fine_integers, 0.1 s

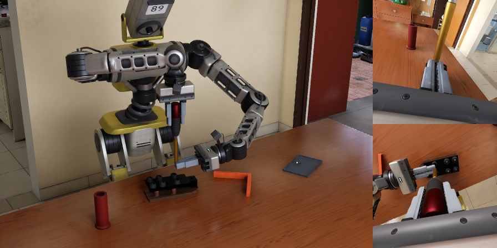R 455 -50 270, 0 0 -100, -11 -99 0, 32. L 454 -39 112, -11 -99 -12, -99 11 0, 4. Base. Camera 1903 -668 916, -84 38 -39, 41 91 0
45538,-4995,26987,-31333,1682,7,3197,45366,-3942,11218,12089,-13499,10740,375,0,0,0

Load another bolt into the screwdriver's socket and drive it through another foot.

45535,-4995,26423,-31345,1672,30,2159,45374,-3982,11523,12016,-13413,10781,587,0,2,2
